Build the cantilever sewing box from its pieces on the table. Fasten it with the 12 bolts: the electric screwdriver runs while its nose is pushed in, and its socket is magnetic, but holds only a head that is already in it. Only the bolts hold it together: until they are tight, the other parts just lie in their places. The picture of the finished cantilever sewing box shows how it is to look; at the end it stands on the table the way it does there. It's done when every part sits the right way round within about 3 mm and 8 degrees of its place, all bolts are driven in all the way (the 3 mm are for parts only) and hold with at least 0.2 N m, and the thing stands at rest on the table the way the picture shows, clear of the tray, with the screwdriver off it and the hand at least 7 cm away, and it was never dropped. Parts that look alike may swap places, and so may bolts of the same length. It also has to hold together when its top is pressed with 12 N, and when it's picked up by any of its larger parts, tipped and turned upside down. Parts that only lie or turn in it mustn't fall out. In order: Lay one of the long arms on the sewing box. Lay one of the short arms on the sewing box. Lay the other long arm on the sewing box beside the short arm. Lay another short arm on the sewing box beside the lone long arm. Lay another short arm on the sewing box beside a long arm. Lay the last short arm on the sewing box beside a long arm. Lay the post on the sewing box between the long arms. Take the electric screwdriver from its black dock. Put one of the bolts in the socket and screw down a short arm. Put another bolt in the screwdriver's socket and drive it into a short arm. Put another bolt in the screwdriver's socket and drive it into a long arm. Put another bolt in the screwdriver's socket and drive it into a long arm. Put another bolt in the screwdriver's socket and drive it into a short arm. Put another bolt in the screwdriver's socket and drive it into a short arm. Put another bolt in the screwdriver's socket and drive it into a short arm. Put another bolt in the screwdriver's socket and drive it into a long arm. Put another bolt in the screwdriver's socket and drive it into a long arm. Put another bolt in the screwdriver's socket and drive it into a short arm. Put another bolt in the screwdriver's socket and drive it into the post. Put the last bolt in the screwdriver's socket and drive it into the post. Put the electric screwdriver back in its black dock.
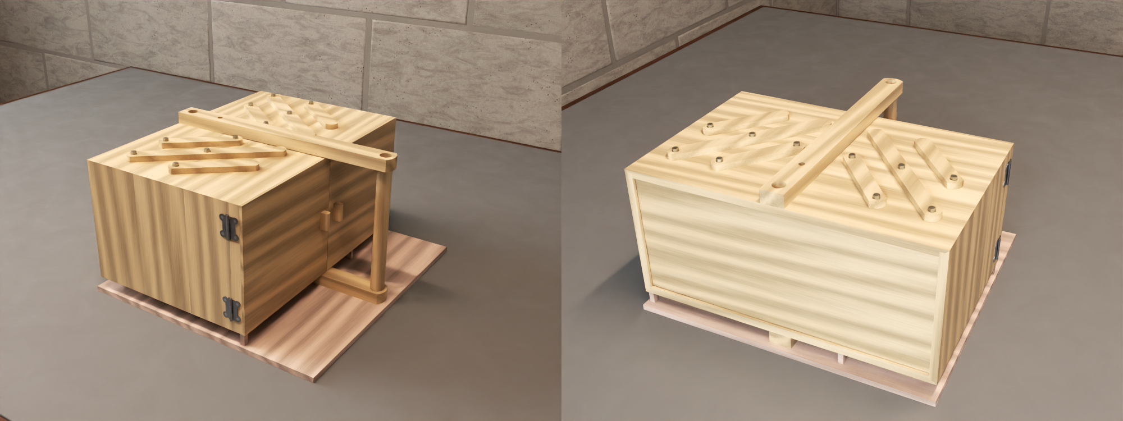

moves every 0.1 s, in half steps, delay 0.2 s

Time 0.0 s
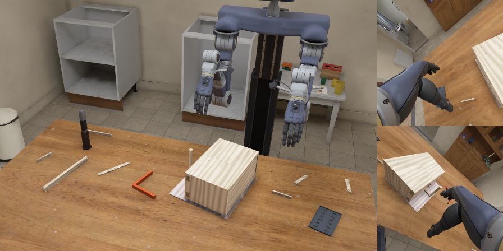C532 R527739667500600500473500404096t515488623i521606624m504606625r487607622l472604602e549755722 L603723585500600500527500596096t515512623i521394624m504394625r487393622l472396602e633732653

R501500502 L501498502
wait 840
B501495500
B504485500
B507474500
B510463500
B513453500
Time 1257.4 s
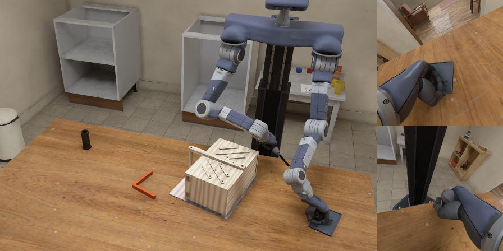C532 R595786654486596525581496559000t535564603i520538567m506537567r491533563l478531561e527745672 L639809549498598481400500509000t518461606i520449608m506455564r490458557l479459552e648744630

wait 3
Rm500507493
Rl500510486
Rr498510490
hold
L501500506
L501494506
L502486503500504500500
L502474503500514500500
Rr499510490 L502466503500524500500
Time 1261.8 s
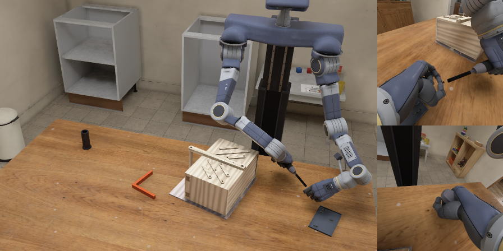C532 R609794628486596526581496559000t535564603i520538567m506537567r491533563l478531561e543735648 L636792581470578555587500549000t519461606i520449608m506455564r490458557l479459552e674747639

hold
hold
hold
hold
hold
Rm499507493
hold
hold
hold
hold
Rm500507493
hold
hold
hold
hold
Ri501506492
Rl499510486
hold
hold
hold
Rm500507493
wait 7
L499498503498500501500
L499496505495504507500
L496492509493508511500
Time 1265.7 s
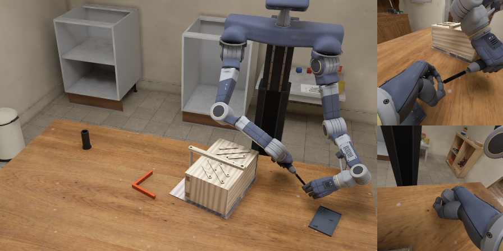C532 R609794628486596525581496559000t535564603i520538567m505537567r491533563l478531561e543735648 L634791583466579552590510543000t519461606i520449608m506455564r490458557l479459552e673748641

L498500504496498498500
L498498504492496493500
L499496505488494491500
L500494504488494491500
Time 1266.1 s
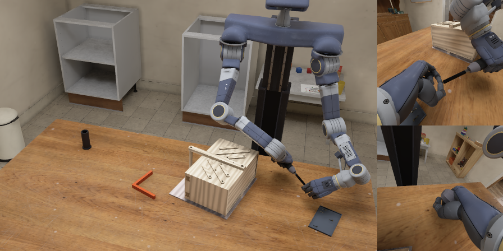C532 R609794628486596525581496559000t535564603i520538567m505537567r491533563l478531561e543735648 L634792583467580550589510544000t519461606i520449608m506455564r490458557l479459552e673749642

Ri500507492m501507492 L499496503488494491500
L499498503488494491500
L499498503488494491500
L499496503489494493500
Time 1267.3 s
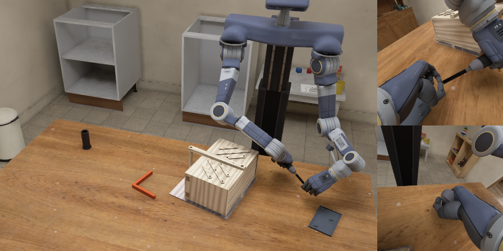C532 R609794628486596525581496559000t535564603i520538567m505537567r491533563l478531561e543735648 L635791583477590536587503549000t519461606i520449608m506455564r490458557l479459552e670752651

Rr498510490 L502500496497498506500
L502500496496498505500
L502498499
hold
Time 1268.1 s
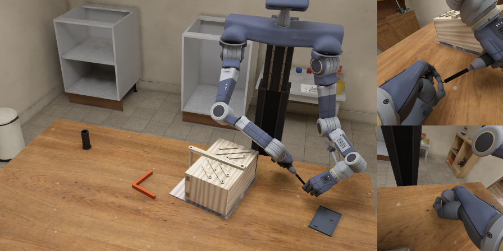C532 R609794628486596525581496559000t535564603i520538567m505537567r490533563l478531561e543735648 L635791582474591534587506549000t519462606i520449608m506455564r490458557l479459552e670752651

hold
hold
Rl500510486
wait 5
Rr499510490
hold
hold
hold
hold
Rm500507493
hold
hold
hold
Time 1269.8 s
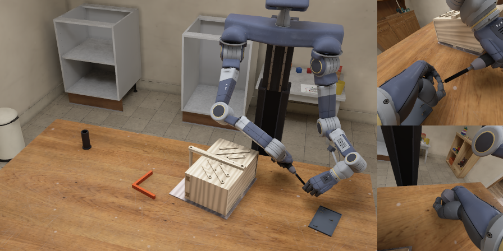C532 R609794628486596525581496559000t535564603i520538567m505537567r491533563l478531561e543735648 L635791582474591534587506549000t519462606i519449608m506455564r490458557l479459552e670752651

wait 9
Rl499510486
hold
hold
Lt499496498
hold
hold
hold
Lt501497498
hold
hold
hold
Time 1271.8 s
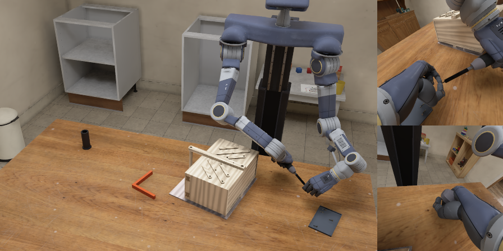C532 R609794628486596525581496559000t535564603i520538567m505537567r491533563l478531561e543735648 L635791581474591534587506549000t518461606i519449608m506455564r490458557l479459552e670752651

hold
hold
Rl500510486
hold
hold
hold
hold
Ri501507492
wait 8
Rr500510491
hold
hold
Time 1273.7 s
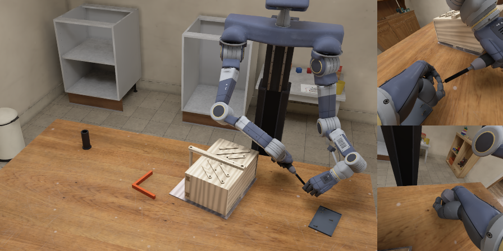C532 R609794628486596525581496559000t535564603i520538567m505537567r491533563l478531561e543735648 L635791581474591534587506549000t518461606i519449608m506455564r490458557l479459552e670752651

hold
Rm500507492l499510486
Rr499510490
hold
Rr498510490
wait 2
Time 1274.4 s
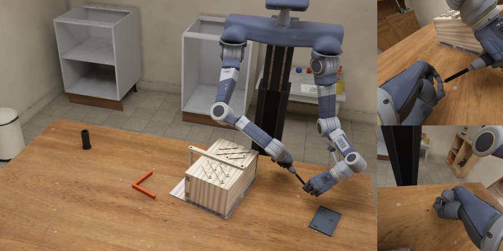C532 R609794628486596525581496559000t535564603i520538567m506537567r491533563l478531561e543735648 L635791581474591534587506549000t518461606i519449608m506455564r490458557l479459552e670752651

hold
hold
Rm500507493
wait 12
Rl500510486
hold
hold
hold
hold
hold
hold
hold
Rm499507493
hold
hold
hold
hold
Rm500507493
Ri500507492
hold
hold
Lt501496498
Rl499510486
hold
hold
hold
hold
hold
hold
hold
hold
Ri501507492r499510490
Rm501507493
hold
hold
hold
hold
Rm499507493
hold
hold
hold
hold
hold
Rl500510486
hold
hold
hold
hold
hold
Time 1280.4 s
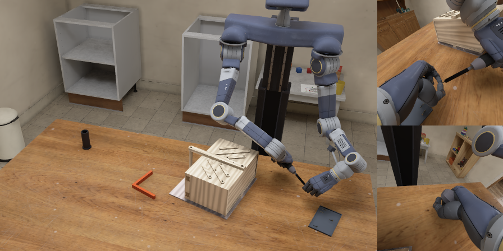C532 R609794628486596525581496559000t535564603i520538567m506537567r491533563l478531561e543735648 L635791581474591534587506549000t519461606i519448608m506455564r490458557l479459552e670752651

hold
hold
Rm500507492
hold
hold
hold
hold
Lt501497498
hold
hold
Rm500507493
hold
hold
Ri501507493
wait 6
Ri501506492
hold
hold
hold
hold
Rr499510491
Rl499510486
hold
hold
hold
hold
Lt500499499i500501499
Lt500501500i500499500
Rr499510490 Lt500502500i500498500
Lt500504500i500497500
Lt500506500i499492500m500501503r500500502l500501502
Ri500507492 Lt499503500m500502504
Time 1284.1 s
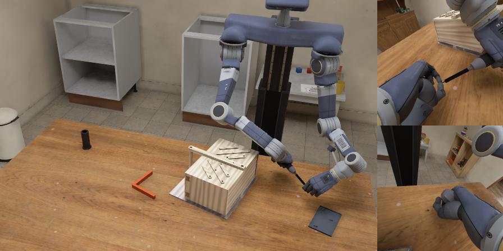C532 R609794628486596525581496559000t535564603i520538567m506537567r491533563l478531561e543735648 L635791581474591534587506549000t519463606i519447608m506455564r490458557l479459552e670752651

Lt499501501m500500506r500502506l500502505
Lm500500506
Lm500500502r499500503l500501504
L500496500m500500502r500500502
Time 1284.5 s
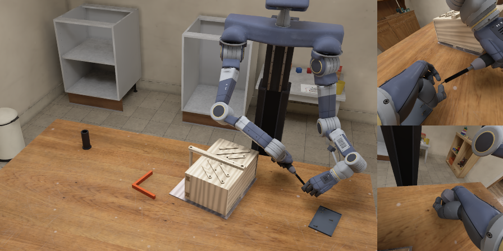C532 R609794628486596526581496559000t535564603i520538567m506537567r491533563l478531561e543735648 L635791581474591534587506549003t518466606i518440608m506457568r490459560l478460555e670752651

R496496505 L501490497m500500502r500500502l501500502
R496494509 L501486495
R495490515499502498500 L501486490m500500502r500500501
R492484518502504499500e482502508 L502484487r500500501
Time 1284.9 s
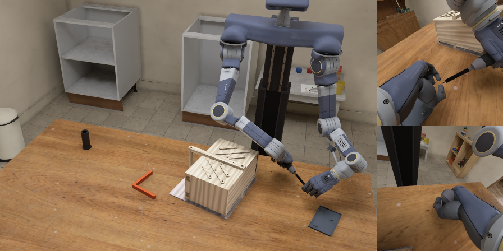C532 R609794628486596525581496559000t535564603i520538567m506537567r491533563l478531561e543736648 L636790581474591534587506549003t518466607i518440608m506457573r490460565l479461559e670752650

R490470519504508500500 L504484486501502497500
R495456519508516498500 L504490486503502494500
R500438516514524496500 L504494491503500494500
R503422510521530497500 L506496494502500496500
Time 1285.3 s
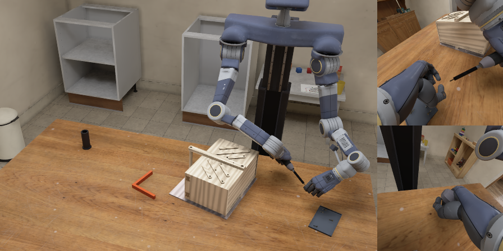C532 R608789632488595529584494554000t535564603i520538567m506537567r491533563l478531561e538737652 L637787577476591535587505549003t518466607i518440608m506457574r490460566l479461560e672750645

R505414504526534497500 L506498499502500496500
R507410500528538496500e483500507
R507408496529538495500 L501498502
R504408491531536494500 L501498502
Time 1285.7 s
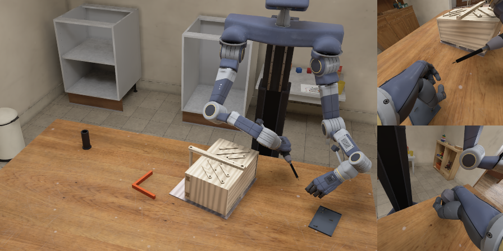C532 R609774634497590544593486535000t535564603i520538567m506537567r491533563l478531561e536738654 L638787576479591537587501549003t518466607i518440608m506457574r490459566l479461560e673749643

R499410487532536495500i501506492r498510490l500510485
R496412486534534494500
R491416484534532492500e485500506
R487418482536532491500
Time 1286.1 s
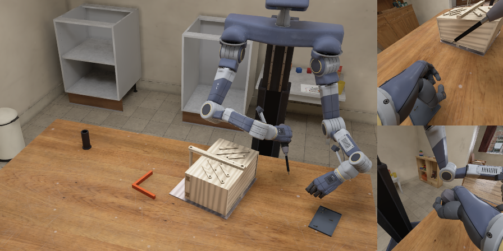C532 R611753632516576563598478502000t535564603i520538567m506537567r491533563l478531560e533738656 L638787576479591537587500549003t518466607i518440608m506457574r490460566l479461560e673749643

R482420481536532491500
R477426481538528490500
R472432479539526487500
R465436479539526487500l500511486
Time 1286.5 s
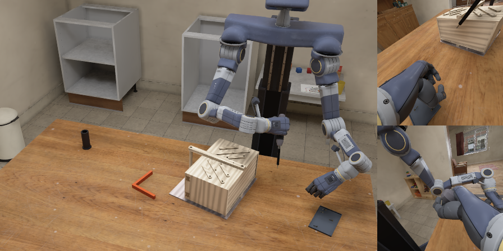C532 R608732628540551576591476468000t535564603i520538567m506537567r490533563l478531560e530740660 L638787576479591537587500549003t518466607i518440608m506457574r490460566l479461560e673749643

R458442480538524485500m499507493
R452446481538520482500r499510491e488510528
R444454487540518481500
R438462490539516480500
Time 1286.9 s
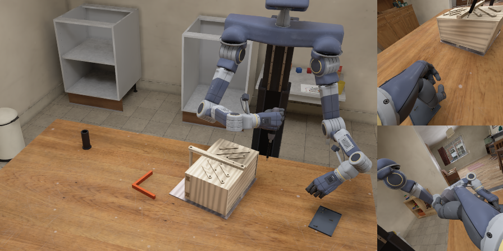C532 R602718623557525578582479447000t535564603i520538567m505537567r490533563l479531560e529742664 L638787576479591537587501549003t518466607i518440608m506457574r490460566l479461560e673749643

R433472493536514479500
R431480496535510480500l499510486
R437492499531508482500m500507493
R448502502523506484500
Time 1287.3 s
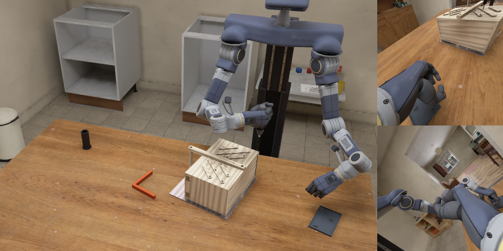C532 R589709619569491572571486431000t535564603i520538567m505537567r491533563l479531560e528746673 L638787576479591537587500549003t518466607i518440608m506457574r490459566l479461560e673749643

R464510505516502488500
R477512504509500492500
R490512503
R498510501
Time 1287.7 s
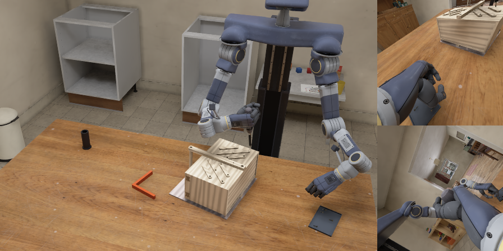C532 R576708619569467565566492425000t535564603i520538567m505537567r491533563l478531560e531750681 L638787576479591537587500549003t518466607i518440608m506457574r490460566l479461560e673749643

R501506502i501507493
R502502503499500503500m500507493r499510490
R500502504
Rl499511487
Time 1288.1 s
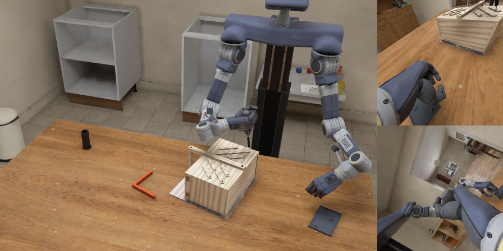C532 R576711618569466564566492425000t535564603i520538567m505537567r491533563l478531560e531750681 L638787576479591537587500549003t518466607i518440608m506457574r490460566l479461560e673749643

R501500502
hold
hold
R500498504
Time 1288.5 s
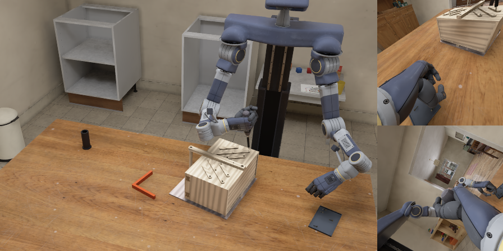C532 R576711618569467564566493425000t535564603i520538567m505537567r491533563l478531561e531750681 L638787576479591537587500549003t518466607i518440608m506457574r490460566l479461560e673749643

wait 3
Ri500507492
hold
Rr499510491
hold
hold
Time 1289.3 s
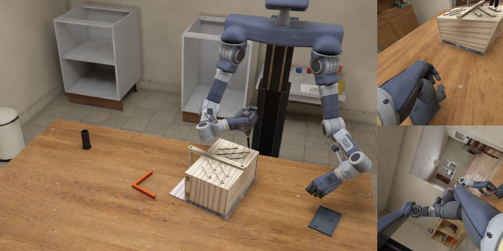C532 R576711619569467564566493425000t535564603i520538567m505537567r491533563l478531561e531750681 L638787576479591537587500549003t518466607i518440608m506457574r490460566l479461560e673749643

hold
hold
hold
Ri501506492m501507493
hold
hold
Rr499510490
hold
Rm499507493
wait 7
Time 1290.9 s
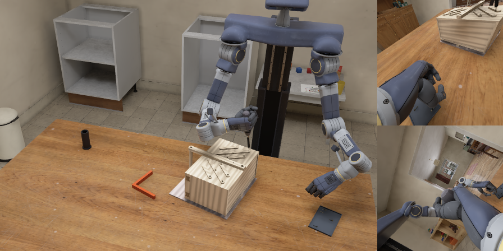C532 R576711619569467564566493425000t535564603i520538567m505537567r491533563l478531561e531750681 L638787576479591537587500549003t518466607i518440608m506457574r490460566l479461560e673749643

hold
hold
hold
Rm500507492
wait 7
Rm500507493
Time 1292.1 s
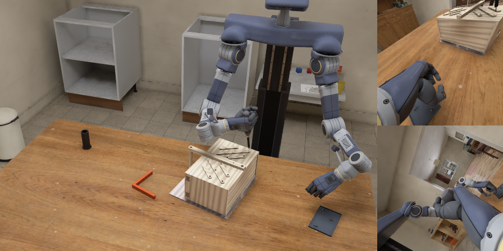C532 R576711619569467564566493425000t535564603i520538567m505537567r491533563l478531561e531750681 L638787576479591537587500549003t518466607i518440608m506457574r490459566l479461560e673749643

Rl500510486
hold
hold
hold
Rl499510486
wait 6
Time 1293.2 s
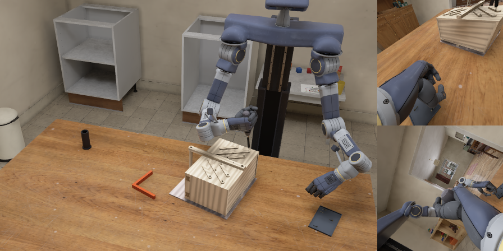C532 R576711619569467564566493425000t535564603i520538567m506537567r491533563l478531560e531750681 L638787576479591537587500549003t518466607i518440608m506457574r490460566l479461560e673749643

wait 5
R501502502
R501504502
R499506503
R500506504
R499506503
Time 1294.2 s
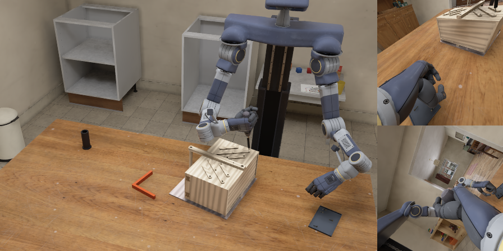C532 R576712618569467564566493425000t535564603i520538567m506537567r491533563l478531560e531750681 L638787576479591537587500549003t518466607i518440608m506457574r490460566l479461560e673749643

R501504502
R501502502
R501502502
hold
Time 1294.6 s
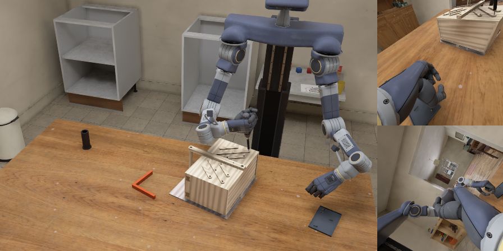C532 R576714618569467564566493425000t535564603i520538567m506537567r491533563l478531560e531750681 L638787576479591537587500549003t518466607i518440608m506457574r490460566l479461560e673749643

R498502501r498510490
R499502503498500504500
R504502507496500505500e492498502
R510502517491500508500
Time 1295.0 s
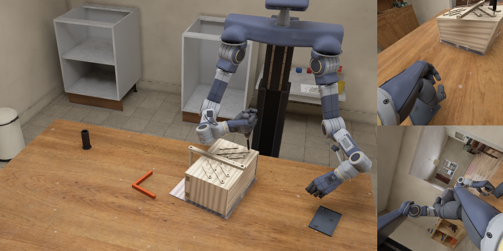C532 R576714618569467564566493425000t535564603i520538567m506537567r490533563l478531561e531750681 L638787576479591537587500549003t518466607i518440608m506457574r490459566l479461560e673749643

R515502526485500511500
R520504530484498512500
R520504530484498512500
R519502528484498512500r499510490
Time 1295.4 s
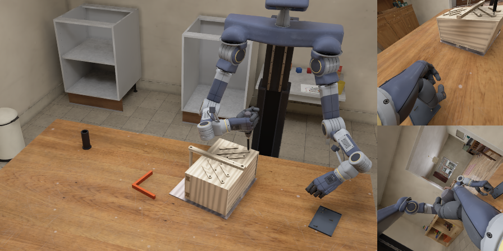C532 R579715623571478567567491426000t535564603i520538567m506537567r490533563l478531560e532750683 L638787576479591537587500549003t518466607i518440608m506457574r490460566l479461560e673749643

R519502528484498512500l500511486
R516502528485500511500
R513500522487500510500
R508498514
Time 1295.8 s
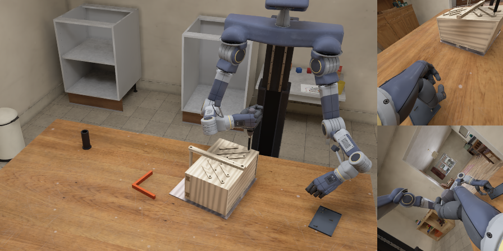C532 R583717628571490569568489428000t535564603i520538567m506537567r491533563l478531561e533751685 L638787576479591537587500549003t518466607i518440608m506457574r490459566l479461560e673749643

hold
R499498503498500501500
hold
Rl499510486
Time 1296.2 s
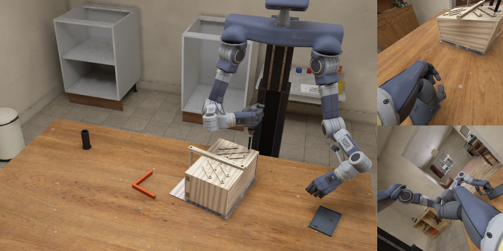C532 R585717630572495570569488428000t535564603i520538567m506537567r491533563l478531561e534752686 L638787576479591537587500549003t518466607i518440608m506457574r490459566l479461560e673749643

Ri501507493
hold
hold
hold
Rr499510491
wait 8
Ri500507492
hold
hold
hold
hold
hold
Ri501506492r499510490
hold
hold
hold
hold
hold
hold
hold
Rm499507493
hold
hold
hold
R499500503
R499502503
R500502504
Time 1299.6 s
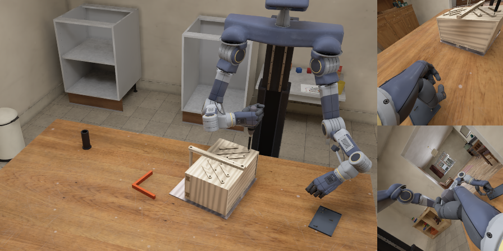C532 R585717630572495570569488428000t535564603i520538567m505537567r491533563l478531561e534752686 L638787576479591537587500549003t518466607i518440608m506457574r490460566l479461560e673749643

R500502504
R500502504
R499502503m500507493
R499502503
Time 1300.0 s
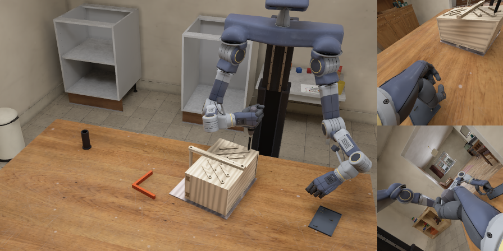C532 R585718631572495570569488428000t535564603i520538567m505537567r491533563l478531561e534752686 L638787576479591537587500549003t518466607i518440608m506457574r490460566l479461560e673749643

hold
hold
hold
hold
Rm500508493
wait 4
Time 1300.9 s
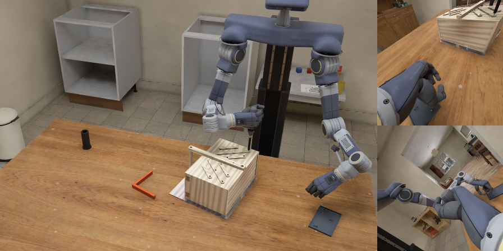C532 R585718631572495570569488428000t535564603i520538567m506537567r491533563l478531561e534752686 L638787576479591537587500549003t518466607i518440608m506457574r490460566l479461560e673749643

hold
hold
hold
hold
hold
hold
Rm501507493
hold
hold
Rm500507493
hold
hold
hold
Rm499507493
hold
hold
hold
hold
hold
Rm500507492
hold
hold
hold
hold
hold
hold
hold
Ri501507493
Rm500507493
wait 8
Rl500511486
hold
Ri500507492
hold
hold
hold
Rl499510486
hold
hold
R499502503
hold
R502504503i501506492
R502508503
R502508503
R502508503m499507493
hold
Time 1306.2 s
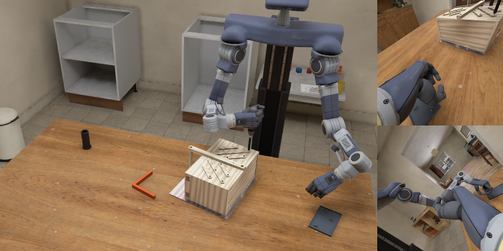C532 R585719631572496570569487428000t535564603i520538567m506537567r491533563l478531561e535752687 L638787576479591537587500549003t518466607i518440608m506457574r490459566l479461560e673749643

R499506503
R499506503
hold
hold
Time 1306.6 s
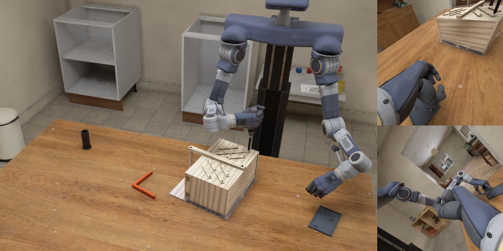C532 R585720631572497570569487428000t535564603i520538567m505537567r491533563l478531561e535752687 L638787576479591537587501549003t518466607i518440608m506457574r490460566l479461560e673749643

Rm500507493
R500506500
hold
hold
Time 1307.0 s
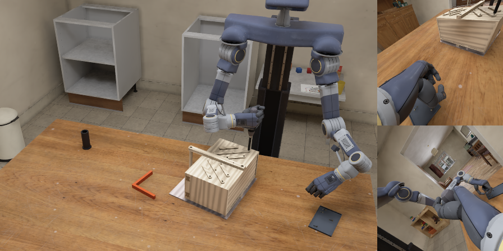C532 R585720631572497570569487429000t535564603i520538567m505537567r491533563l478531561e535752687 L638787576479591537587501549003t518466607i518440608m506457574r490460566l479461560e673749643

R498506501
R498508501
hold
hold
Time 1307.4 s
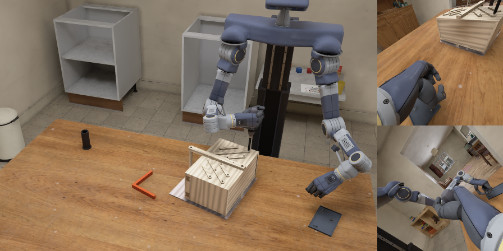C532 R585720631572497570569487429000t535564603i520538567m505537567r491533563l478531561e535752687 L638787576479591537587501549003t518466607i518440608m506457574r490460566l479461560e673749643

Rr498510490
R498508501
hold
hold
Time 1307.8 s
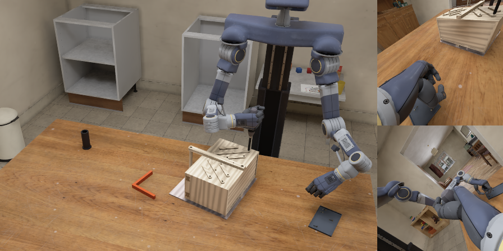C532 R585720631572497570569487429000t535564603i520538567m505537567r491533563l478531561e535752687 L638787576479591537587501549003t518466607i518440608m506457574r490460566l479461560e673749643

hold
R500508500
hold
hold
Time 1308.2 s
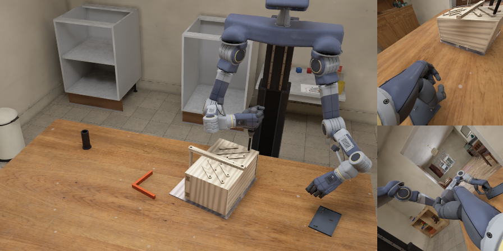C532 R585720632572497570569487429000t535564603i520538567m505537567r490533563l478531561e535752687 L638787576479591537587501549003t518466607i518440608m506457574r490460566l479461560e673749643

R498510501
hold
Rr499510490
hold
